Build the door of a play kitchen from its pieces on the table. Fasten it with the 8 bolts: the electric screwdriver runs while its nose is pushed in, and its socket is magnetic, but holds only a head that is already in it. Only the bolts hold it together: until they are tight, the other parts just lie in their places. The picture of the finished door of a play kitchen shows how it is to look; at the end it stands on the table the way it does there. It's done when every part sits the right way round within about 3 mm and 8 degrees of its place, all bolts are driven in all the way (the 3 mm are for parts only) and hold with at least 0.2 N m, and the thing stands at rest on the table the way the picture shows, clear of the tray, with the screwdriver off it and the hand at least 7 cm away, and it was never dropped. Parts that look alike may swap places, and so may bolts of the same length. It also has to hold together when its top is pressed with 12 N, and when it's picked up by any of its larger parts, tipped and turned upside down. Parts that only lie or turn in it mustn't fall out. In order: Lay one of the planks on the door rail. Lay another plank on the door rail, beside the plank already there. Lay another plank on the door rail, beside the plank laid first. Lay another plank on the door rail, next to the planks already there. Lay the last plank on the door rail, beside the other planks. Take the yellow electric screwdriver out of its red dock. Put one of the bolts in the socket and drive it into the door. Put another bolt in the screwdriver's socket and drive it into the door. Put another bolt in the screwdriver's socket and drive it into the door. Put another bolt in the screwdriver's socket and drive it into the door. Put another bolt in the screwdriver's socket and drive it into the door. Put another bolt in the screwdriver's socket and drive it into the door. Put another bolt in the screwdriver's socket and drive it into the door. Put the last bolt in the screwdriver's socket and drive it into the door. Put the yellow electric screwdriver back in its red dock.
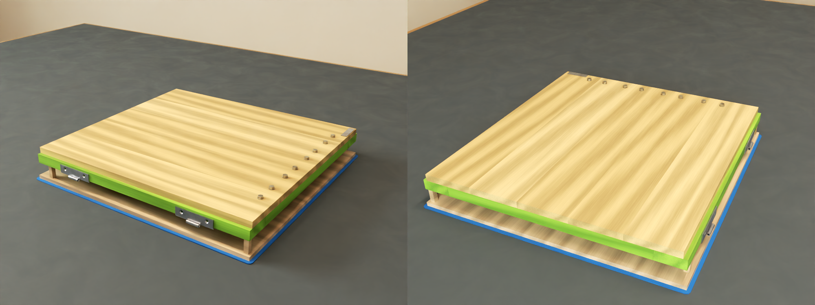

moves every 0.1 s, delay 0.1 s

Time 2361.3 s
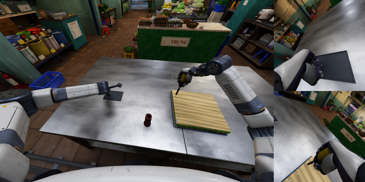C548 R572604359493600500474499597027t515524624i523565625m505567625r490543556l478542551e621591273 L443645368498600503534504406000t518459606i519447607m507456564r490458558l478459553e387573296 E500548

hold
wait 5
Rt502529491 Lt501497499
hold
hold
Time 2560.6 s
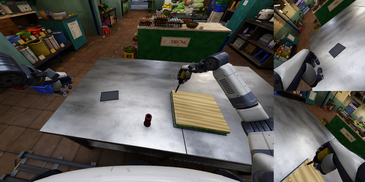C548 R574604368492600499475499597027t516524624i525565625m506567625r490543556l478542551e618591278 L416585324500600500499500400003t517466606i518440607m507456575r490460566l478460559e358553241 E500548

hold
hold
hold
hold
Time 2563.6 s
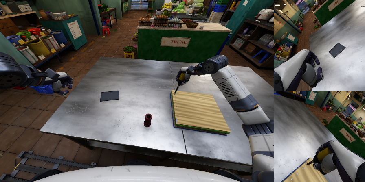C548 R573606366493600501475498597027t516524624i525565625m506567625r490543556l478542551e618592277 L416585324500600500499500400003t517466606i518440607m507456575r490460566l478460559e358553242 E500548

R502500496
hold
R500500500
R499500504t502529490i497489496
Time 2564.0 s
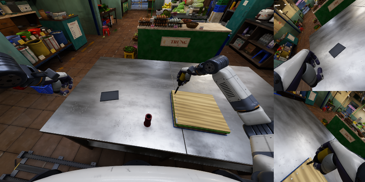C548 R573606366493600501475497597027t516524624i525565625m506567625r490543556l478542551e619592276 L416585324500600500499500400003t517466606i518440607m507456575r490460566l478460559e358553242 E500548

R499500499
R500500496
R499500501
hold
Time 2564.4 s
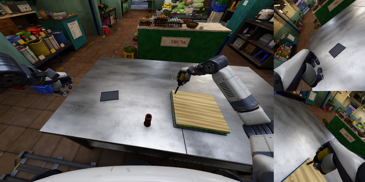C548 R573606366493600501475497597027t516524624i524565625m506567625r490543556l478542551e619592276 L416585324500600500499500400003t517466606i518440607m507456575r490460566l478460559e358553242 E500548

R500500498
hold
R499500502
hold
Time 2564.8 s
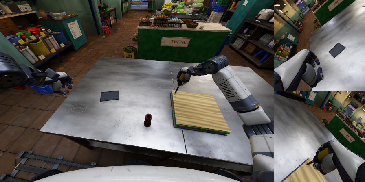C548 R573606365493600501475497597027t516524624i524565625m506567625r490543556l478542551e619592275 L416585324500600500499500400003t517466606i518440607m507456575r490460566l478460559e358553241 E500548

R499499498
hold
R499500501
R498500504
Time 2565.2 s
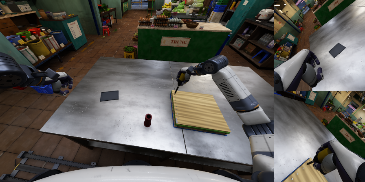C548 R573606365493600501475497597027t516524624i524565625m506567625r490543556l478542551e619592276 L416585324500600500499500400003t517466606i518440607m507456575r490460566l478460559e358553241 E500548

R500499498t501529490
R501500496
R499500501
R498500504
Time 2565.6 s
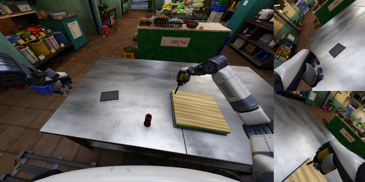C548 R573606366493600501475497597027t516524624i524565625m506567625r490543556l478542551e619592276 L416585324500600500499500400003t517466606i518440607m507456575r490460566l478460559e358553242 E500548

R500499499
R502500495
R502500498
R501500502
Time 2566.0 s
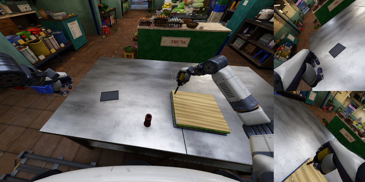C548 R573606365493600501475497597027t516524624i524565625m506567625r490543556l478542551e619592276 L416585324500600500499500400003t517466606i518440607m507456575r490460566l478460559e358553242 E500548

hold
hold
hold
R500499500
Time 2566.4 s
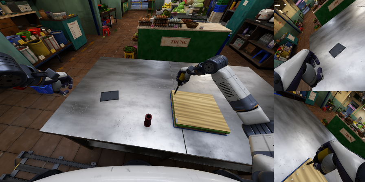C548 R573606366493600501475498597027t516524624i524565625m506567625r490543556l478542551e619592276 L416585324500600500499500400003t517466606i518440607m507456575r490460566l478460559e358553241 E500548

hold
hold
hold
hold
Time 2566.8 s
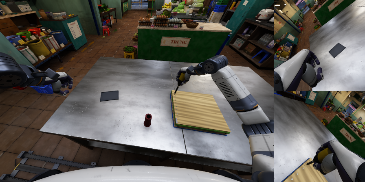C548 R573606366493600501475498597027t516524624i524565625m506567625r490543556l478542551e619592276 L416585324500600500499500400003t517466606i518440607m507456575r490460566l478460559e358553241 E500548

hold
Ri499489497
Re496506501
Ri498489497
hold
R500499501
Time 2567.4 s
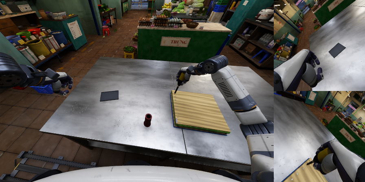C548 R573606366493600501475498597027t516524624i524565625m506567625r490543556l478542551e618593276 L416585324500600500499500400003t517466606i518440607m507456575r490460566l478460559e358553241 E500548

R502500503
R503500505
R503500500
R503500494
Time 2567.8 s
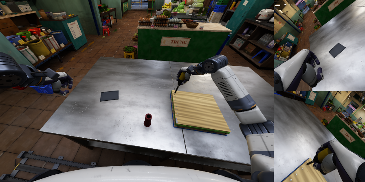C548 R574606367493600501475498597027t516524624i524565625m506567625r490543556l478542551e617593277 L416585324500600500499500400003t517466606i518440607m507456575r490460566l478460559e358553242 E500548

R501500497
R499500504
R498500502
R500500496
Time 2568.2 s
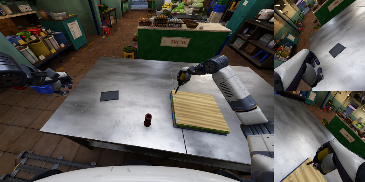C548 R574606367493600501475497597027t516524624i524565625m506567625r490543556l478542551e617593277 L416585324500600500499500400003t517466606i518440607m507456575r490460566l478460559e358553242 E500548

R500500497
R499500504
R499500502
R500500496
